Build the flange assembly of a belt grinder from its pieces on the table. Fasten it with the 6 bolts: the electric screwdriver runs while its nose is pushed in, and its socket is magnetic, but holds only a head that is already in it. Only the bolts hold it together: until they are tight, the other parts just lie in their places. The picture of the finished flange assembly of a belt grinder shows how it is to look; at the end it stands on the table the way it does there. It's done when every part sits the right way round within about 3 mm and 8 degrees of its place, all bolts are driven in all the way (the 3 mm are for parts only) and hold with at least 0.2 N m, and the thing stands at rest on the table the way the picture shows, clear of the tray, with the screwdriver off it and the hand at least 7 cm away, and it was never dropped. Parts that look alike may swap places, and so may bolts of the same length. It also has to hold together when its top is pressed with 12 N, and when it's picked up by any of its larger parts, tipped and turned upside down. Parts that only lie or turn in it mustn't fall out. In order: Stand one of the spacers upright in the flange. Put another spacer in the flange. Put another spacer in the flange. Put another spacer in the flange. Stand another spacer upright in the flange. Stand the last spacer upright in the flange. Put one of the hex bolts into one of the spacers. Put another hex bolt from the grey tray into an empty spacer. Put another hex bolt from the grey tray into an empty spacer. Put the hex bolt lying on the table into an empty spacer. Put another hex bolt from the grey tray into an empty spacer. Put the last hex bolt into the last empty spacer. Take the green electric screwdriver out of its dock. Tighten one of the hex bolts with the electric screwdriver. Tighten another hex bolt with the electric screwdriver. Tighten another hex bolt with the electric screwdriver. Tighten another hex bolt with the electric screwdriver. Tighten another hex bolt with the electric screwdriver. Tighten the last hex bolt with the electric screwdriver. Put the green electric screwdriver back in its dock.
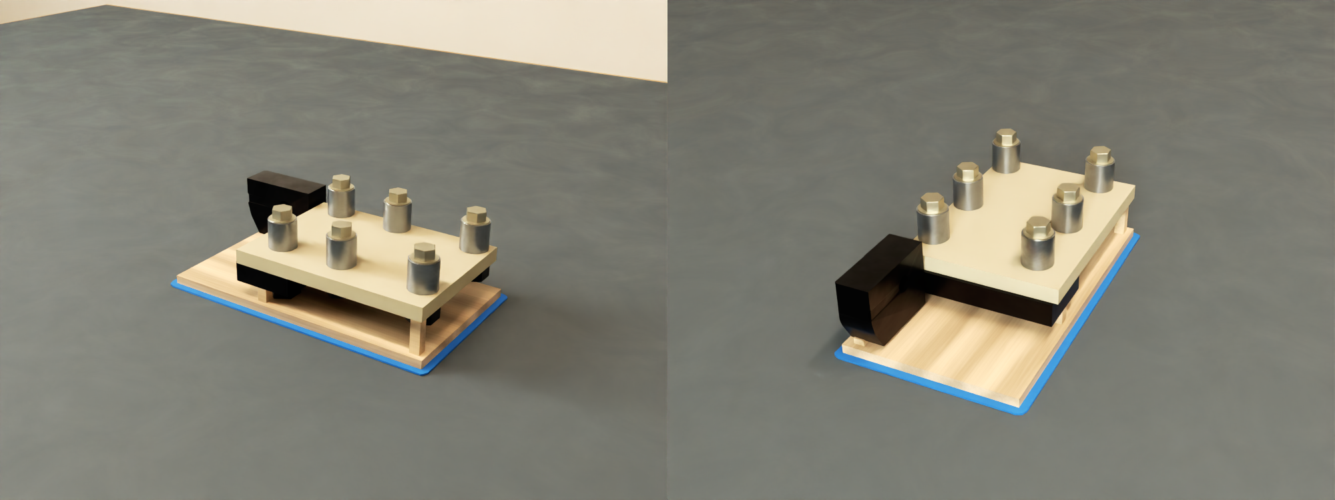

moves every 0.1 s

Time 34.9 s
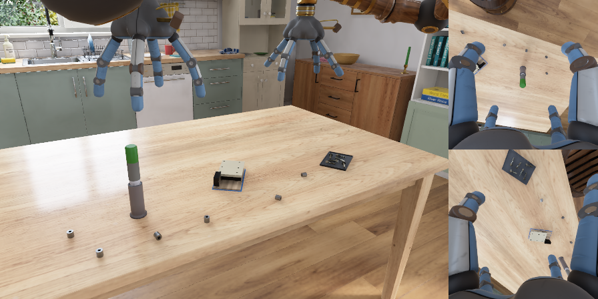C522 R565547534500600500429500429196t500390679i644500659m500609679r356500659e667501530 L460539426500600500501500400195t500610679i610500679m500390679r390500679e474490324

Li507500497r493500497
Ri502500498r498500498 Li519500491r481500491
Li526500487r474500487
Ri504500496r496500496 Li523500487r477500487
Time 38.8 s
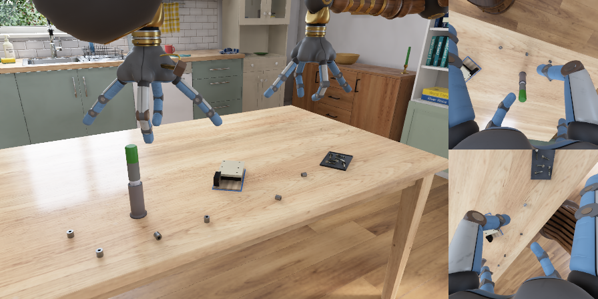C522 R568561507500600500528500404065t500451679i642500661m500536667r358500661e668490535 L460561425500600500501500400066t500550679i645500658m500464667r355500658e476494322

R502505500t500512488m500489496 L501505500t500488490m500511496e499507504
R501511499t500511487 L501512499t500489489m500507499
R500518499t500512491m500494500e497519501 L501518499t500488488m500505500e499520503
R501523500t500510495m500495500e498525501 L501522500t500489493m500505500e498526503
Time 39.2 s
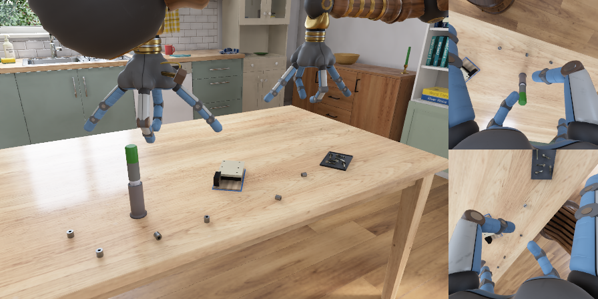C522 R568566507500600500528500404040t500466665i642500661m500525663r358500661e668494535 L460566425500600499501499400042t500536667i645500658m500474663r355500658e476498322

R501528499t500507498e498532502 L501528500t500491496e497532503
R501530500t500504499e498533503 L501530500t500494499e496533503
R501533499t500504500e498535504 L502532499t500496500e495535502
R501533499t500504500e497536506 L501532499t500496500e493536502
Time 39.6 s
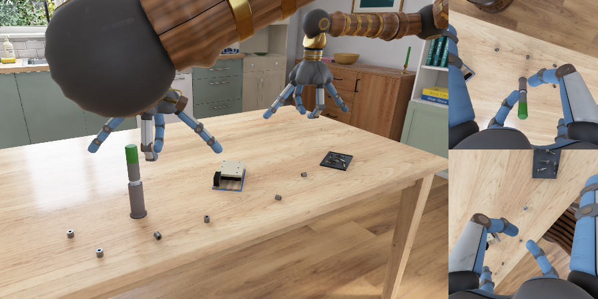C522 R568579507500600500528500404029t500474663i642500661m500522663r358500661e668508533 L460580426500600499501499400028t500526663i645500658m500478663r355500658e478512323

R501531500t500501500m500499499e497536508 L500531499t500498499m500501499e491536502
R502528500t500502498i502500498m500496497r498500498e497534509 L501528499t500497498i498500502m500504498r502500502e490535501
R502524500t500502500i503500497m500500499r497500497e497531511 L502524500t500498500i501500500m500500499r499500500e488531501
R502519499m500501500e497526512 L501519500m500499500e487526501
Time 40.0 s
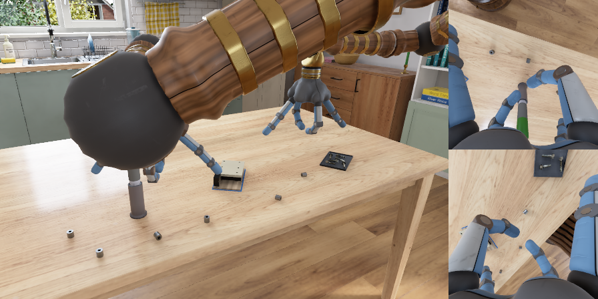C522 R568592507500600500528500404023t500477662i641500662m500520661r359500662e669520532 L460592426500600499501499400023t500523662i645500658m500480662r355500658e479524323

R501513499i503500497r497500497e496520512 L501512499m500498501e487520501
R501506500m500501501e496512511 L501505499e488513501
Ri503500497r497500497e497506509 Le490507502
Ri503500497r497500497
